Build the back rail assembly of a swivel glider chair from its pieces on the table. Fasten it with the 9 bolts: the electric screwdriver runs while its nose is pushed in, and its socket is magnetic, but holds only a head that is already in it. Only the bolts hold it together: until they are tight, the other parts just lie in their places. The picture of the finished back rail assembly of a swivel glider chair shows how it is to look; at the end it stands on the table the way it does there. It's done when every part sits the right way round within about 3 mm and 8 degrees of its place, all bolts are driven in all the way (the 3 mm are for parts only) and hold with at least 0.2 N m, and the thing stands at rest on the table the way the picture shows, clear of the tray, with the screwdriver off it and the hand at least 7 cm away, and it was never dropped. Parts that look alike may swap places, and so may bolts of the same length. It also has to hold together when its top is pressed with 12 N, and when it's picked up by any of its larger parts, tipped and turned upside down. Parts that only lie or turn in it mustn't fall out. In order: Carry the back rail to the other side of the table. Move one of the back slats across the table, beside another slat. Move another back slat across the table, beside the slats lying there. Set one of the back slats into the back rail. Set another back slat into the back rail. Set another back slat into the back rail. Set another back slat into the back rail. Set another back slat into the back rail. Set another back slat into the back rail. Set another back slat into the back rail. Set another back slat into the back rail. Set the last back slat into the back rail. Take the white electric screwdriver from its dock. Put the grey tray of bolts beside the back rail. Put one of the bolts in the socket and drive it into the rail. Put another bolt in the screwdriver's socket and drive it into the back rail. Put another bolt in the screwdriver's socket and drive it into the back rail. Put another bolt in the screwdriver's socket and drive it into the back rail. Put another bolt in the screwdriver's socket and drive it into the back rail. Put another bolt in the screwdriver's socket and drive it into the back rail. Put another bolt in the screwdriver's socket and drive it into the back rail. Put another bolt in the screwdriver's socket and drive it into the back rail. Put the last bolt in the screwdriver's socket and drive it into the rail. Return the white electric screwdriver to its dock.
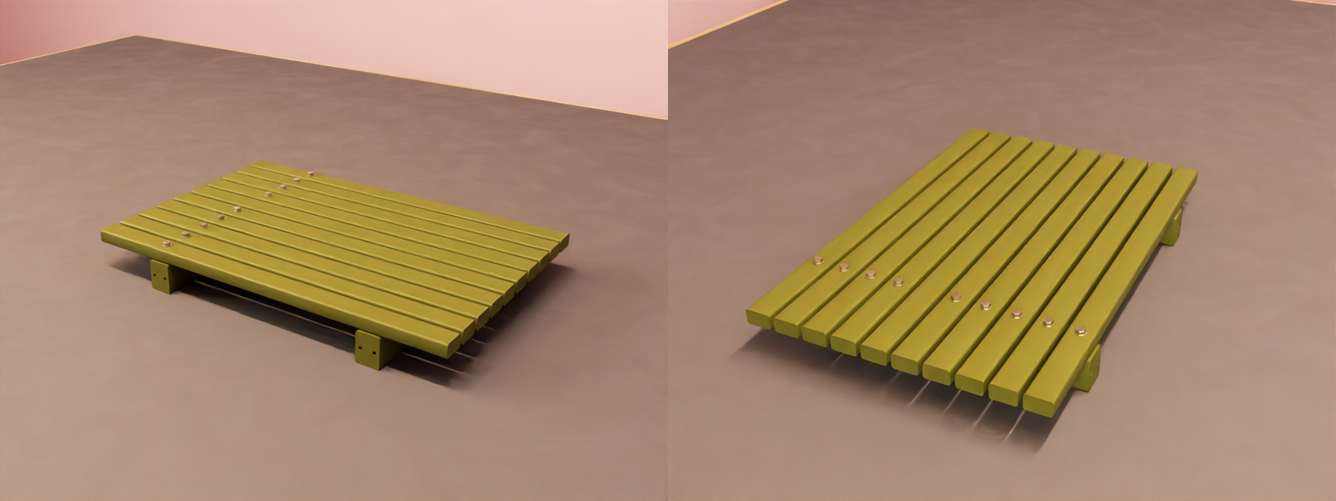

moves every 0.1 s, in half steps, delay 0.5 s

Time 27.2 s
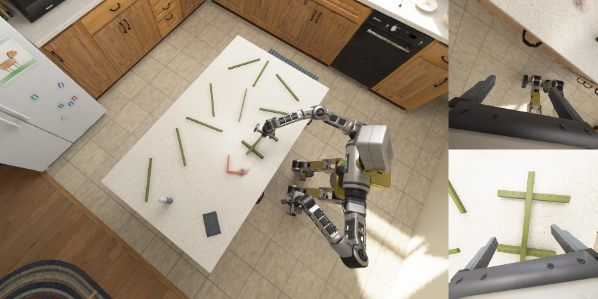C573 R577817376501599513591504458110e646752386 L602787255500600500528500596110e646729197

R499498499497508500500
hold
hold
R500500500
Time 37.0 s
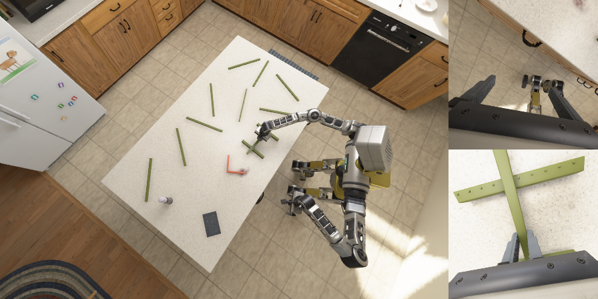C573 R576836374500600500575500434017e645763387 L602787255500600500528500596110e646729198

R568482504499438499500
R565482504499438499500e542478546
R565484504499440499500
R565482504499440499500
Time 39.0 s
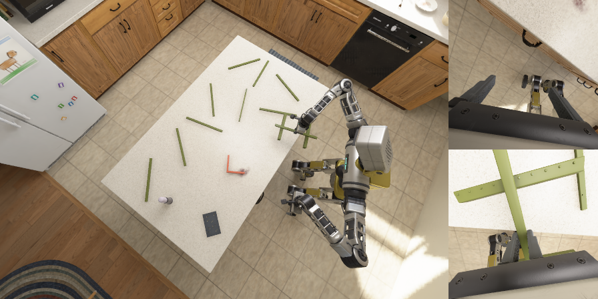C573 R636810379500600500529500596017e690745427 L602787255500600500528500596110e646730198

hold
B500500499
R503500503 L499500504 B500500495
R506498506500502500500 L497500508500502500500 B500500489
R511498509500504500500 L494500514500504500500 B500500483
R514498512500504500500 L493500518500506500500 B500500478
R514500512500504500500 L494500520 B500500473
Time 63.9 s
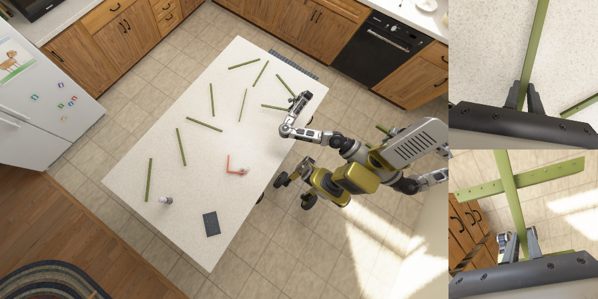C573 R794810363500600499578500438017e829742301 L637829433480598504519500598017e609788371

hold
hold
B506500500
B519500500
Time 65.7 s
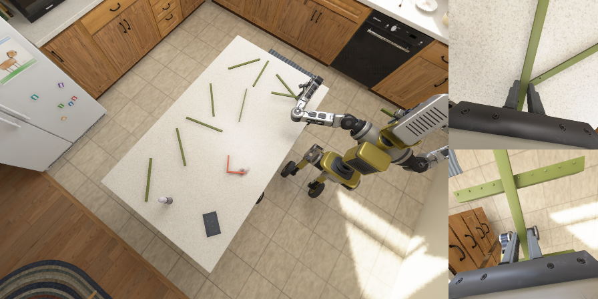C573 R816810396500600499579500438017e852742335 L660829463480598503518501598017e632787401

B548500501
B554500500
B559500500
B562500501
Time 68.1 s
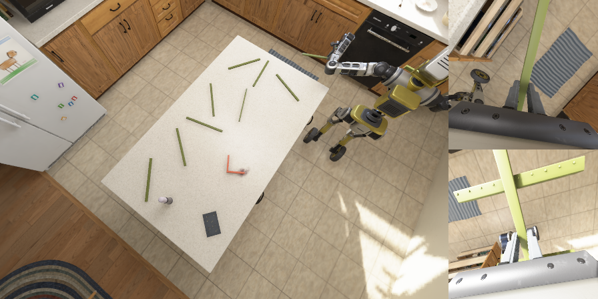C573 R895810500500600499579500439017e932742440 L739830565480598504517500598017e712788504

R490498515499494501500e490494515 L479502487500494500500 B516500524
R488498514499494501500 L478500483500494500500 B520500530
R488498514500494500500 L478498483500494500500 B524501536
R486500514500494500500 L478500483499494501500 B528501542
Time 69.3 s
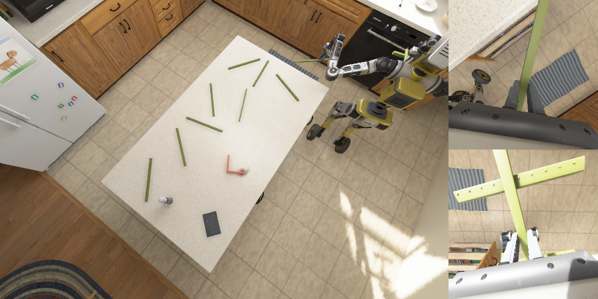C573 R885810539500600500594500465017e935741490 L716829556480598498488500599017e711791489

R490498504500496500500 L493500487 B552504580
R493498501 L496500490500498500500 B553504581
R496498499 L499500490 B554504582
R496498501 L499500493499498501500 B554504583
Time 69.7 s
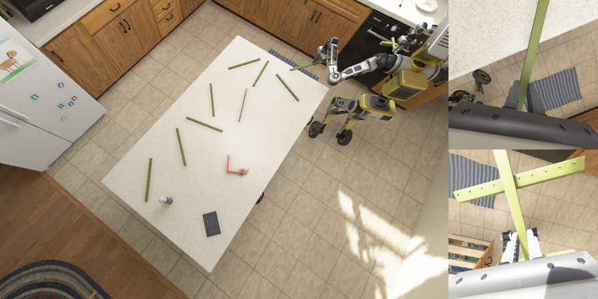C573 R870810569500600500599500488017e929741531 L702829545481598493465500594017e715792479

R496498501500498500500 L500500494 B554504584
L499500496 B554504583
B554504582
R501498499 L499500501 B553504581
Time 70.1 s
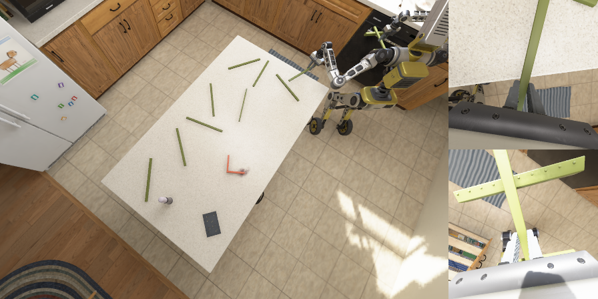C573 R845810598500600500599500515017e913741577 L690829531483598489441500581017e721792471

R503498500499502499500 L499500504 B552504579
R506498500 L498500507 B550504576
R507498502500502500500 L497500511500502500500 B547503573
R508498500500502500500 L496500513501504499500 B545503569
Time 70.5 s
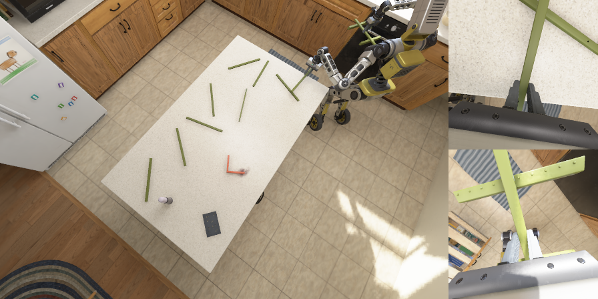C573 R811810624500600500590500543017e878742627 L682829514487598484420500560017e730793465

R508496503500504500500 L496500513500504500500 B543502565
R510498507 L493500515500504500500 B540502561
R511498506500504500500 L493500518500504500500 B536502556
R513498504500504500500 L490500518500504500500 B533502550
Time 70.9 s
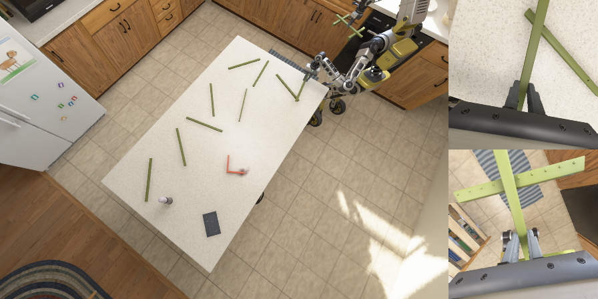C573 R779810637501600500578500562017e844742655 L678829501491598481408500540017e736792464

R513498507500504500500 L488500520500504500500 B529501545
R514498512499504499500 L487498521500504500500 B526501539
R515498510499506499500 L487498521500504500500e480488500 B522500533
R515498510500506500500 L486500522500506500500 B517500527
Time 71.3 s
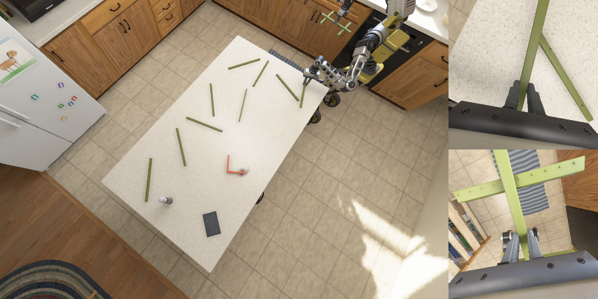C573 R755810643500600500568500574017e820741669 L676829492495598480403500526017e738792464

R515498510500506500500 L487500524500506500500 B513500521
R515498510500506500500 L484498524500506500500 B509500514
R517498512500506500500e517492506 L483500525500506500500
R518498513500506500500 L483498525499506501500 B503500501
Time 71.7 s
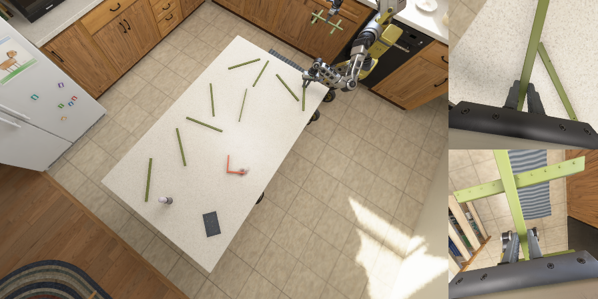C573 R735810646501600500558500581017e794742682 L674829487497598480401500514017e738790465

R515496510 L487498521500506503500 B507500500
R507500507500502497500 L491500514 B514500500
R503500506 L496500507 B522500500
L497500503 B529500500
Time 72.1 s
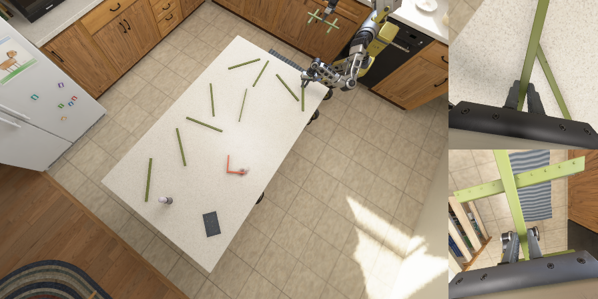C573 R729810647500600500557500582017e789742686 L671830488498598480401500513017e735789465

B535500501
B541500501
B547500500
L499500501499500499500 B552500500
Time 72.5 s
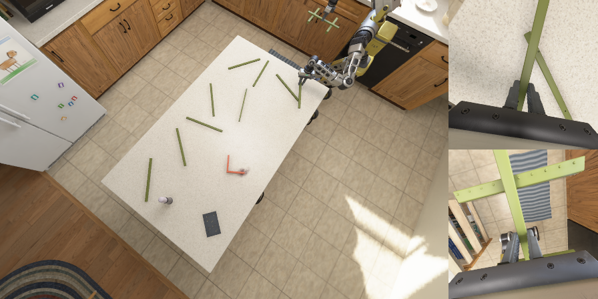C573 R730810651500600500560500580017e789741689 L666829494496598480401499516017e729787468

B556500501
B560500501
B564500500
B567500500
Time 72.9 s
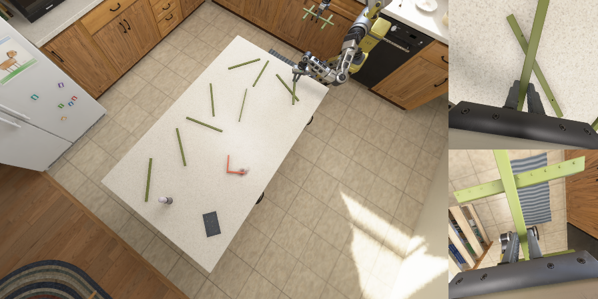C573 R718810660501600500560499580017e777741698 L654829503496598480401499516017e717787476

B569500500
B570500501
L501500499 B571500501
B571500501
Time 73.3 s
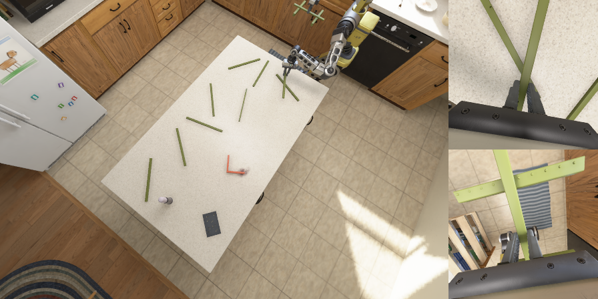C573 R695810677501600500560499580017e752741717 L632829520497598480401500516017e691787495

L500500500 B571500500
B569500500
B567500500
B565501501
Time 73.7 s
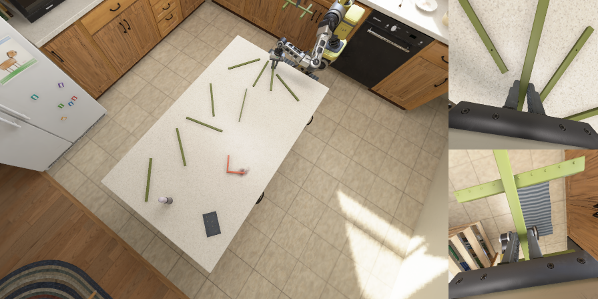C573 R670810695501600500560499580017e727741735 L607829538497598480401500516017e666787514

B562501501
B557500500
B552499500
B548500500
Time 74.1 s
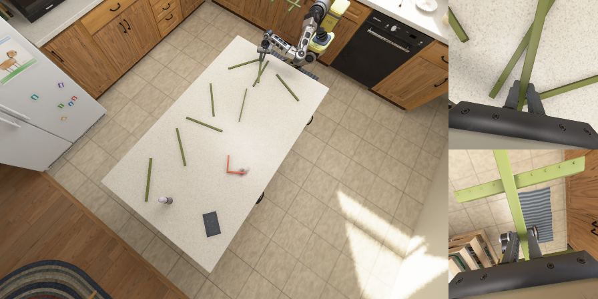C573 R648810712501600500560499580017e708741749 L585830554497598480401500516017e648787528

B542500501
L500500500 B536500500
B530500500
B523500500
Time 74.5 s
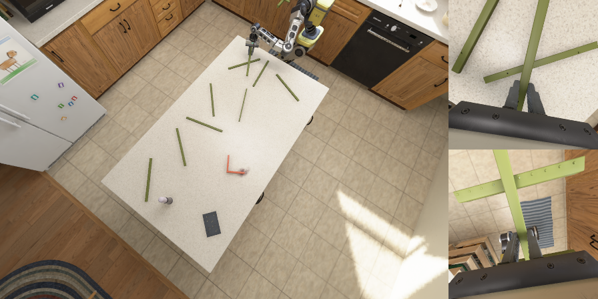C573 R624810729501600500560499580017e681741768 L561830572497598480401500516017e621787547

B516500500
B509500500
L503498497 B503500502
R496498496 L506498492500498500500 B500500511
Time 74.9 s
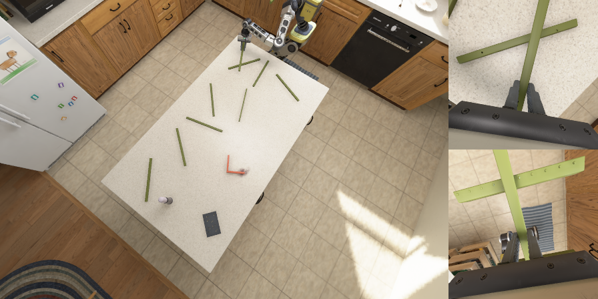C573 R610810740501600500559499580017e668741778 L547830582497598480401500516017e608787557

R487498487500496500500 L514500478500496500500 B500500524
R476498478500492500500 L523502461500492500500 B500500539
R474498473500488500500 L532500452500488500500 B500500551
R475498471500488500500 L537500455500488500500 B500500560
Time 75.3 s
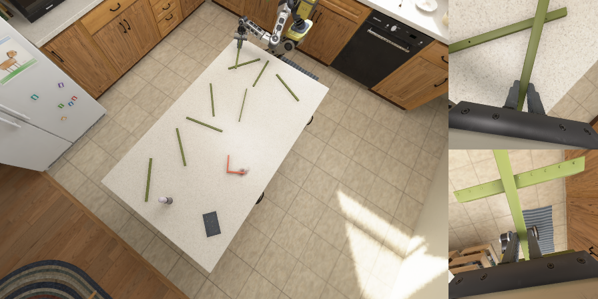C573 R604810744501600500559499580017e664741781 L542830586497598480401500516017e605787559

R479498473500490500500 L534500464500490500500 B500500566
R483498477500494500500 L527500474500494500500e531502500 B501500571
R489498483500496500500 L521500482499496499500 B501500572
R494498491 L513500490499496499500 B500500570
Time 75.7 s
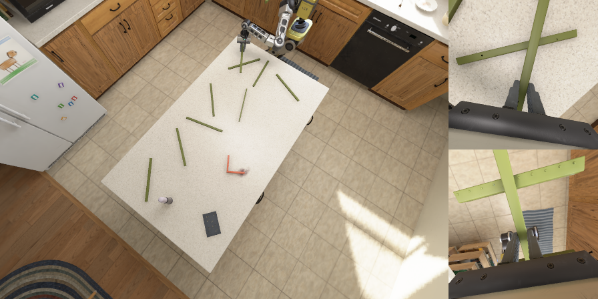C573 R597810736501600500551499586017e653741779 L551830573499598480400500505017e616789555

R500498500 L501498499 B500500565
R504498507 L491498506499502501500 B500500558
R505498517500504500500 L477500514499506501500 B500500548
R508498526499508499500 L464500518500508500500 B500500536
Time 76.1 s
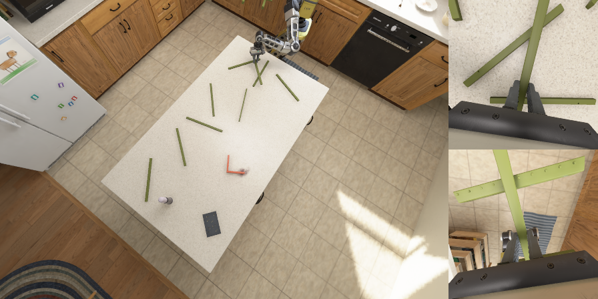C573 R580810714501600501526499597017e625742768 L580829544504598481402500478017e648792548

R511498534499510499500e519494529 L456498521500510500500 B500500522
R514500540500512500500 L447498523499512499500
R514498540500512500500 L447500526499512499500
R509498530501508499500 L459500521500508500500
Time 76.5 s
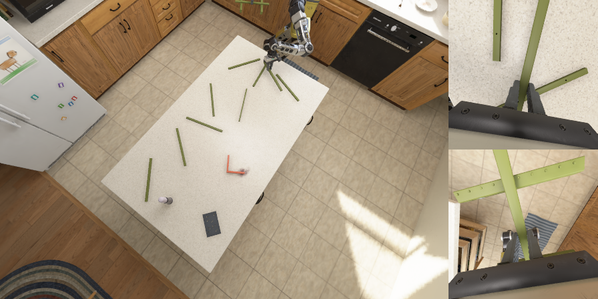C573 R571810693500600501504499600017e602742755 L608829527508598482410500457017e675792546

R505498517501504499500 L476498512501504501500
hold
R501498501 L499500501
R501498501 L499500501
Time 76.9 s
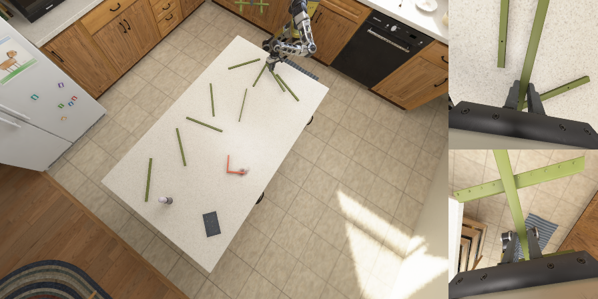C573 R572810695500600500506500600017e603741760 L606829528509598481409500459017e670789542

hold
L500500500
hold
L500500500
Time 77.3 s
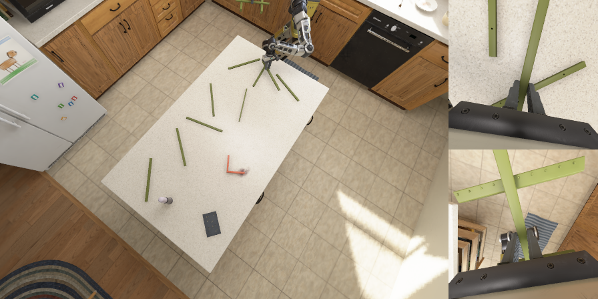C573 R573810698500600500509500600017e604741761 L601829531508598481407500462017e668788541

hold
hold
hold
hold
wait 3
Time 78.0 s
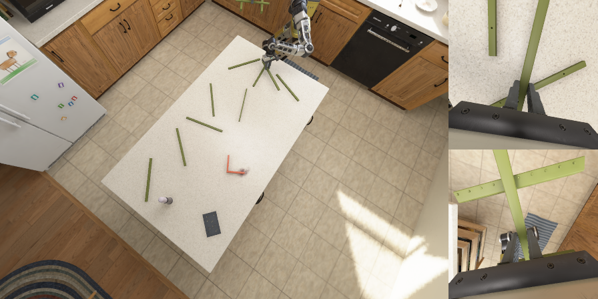C573 R573810698500600501509499600017e605741761 L600829531508598481407500462017e667788541

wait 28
L494500500500506500500
L476500501500522500500
L459500504500538500500
L446500508500550500500
L439500509500556500500
L438500508499558501500
L439500509499558501500
L439500512500558500500e462460490
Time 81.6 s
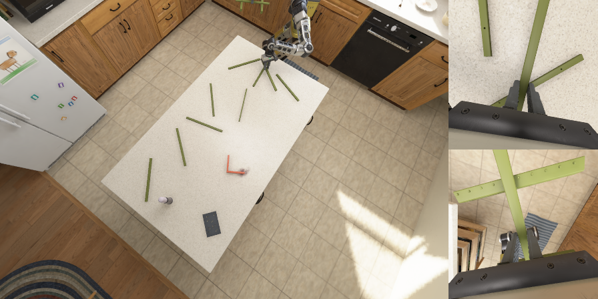C573 R573810698500600501509499600017e605741761 L597830531506598481404500473017e666787540

L438498510501558501500
L439498509501558501500
L439500509499556501500
L439502509499556501500
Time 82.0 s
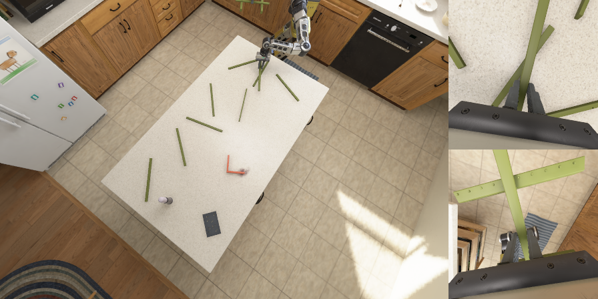C573 R573810698500600501509499600017e604741761 L582830533496598480402500521017e656779537

L442504509500558500500
L445508506500558500500
L452516505500550500500
L465526504501532501500
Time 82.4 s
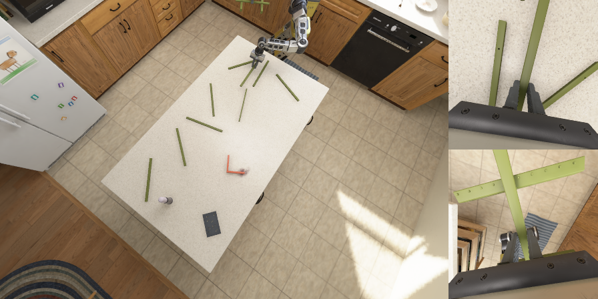C573 R573810698500600501509499600017e605741761 L569830535488598484420500561017e647770535

L479536501500518503500
L490542498e472480511
L497542497
L497530497
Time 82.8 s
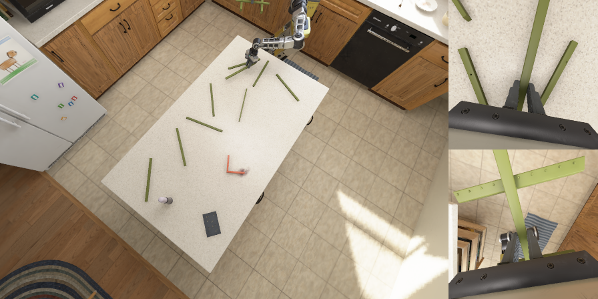C573 R573810698500600501509499600017e605741761 L558832537483598490449500586017e638762536

L501524499500500500519e483492505
L501510499500500500500
L500502500
hold
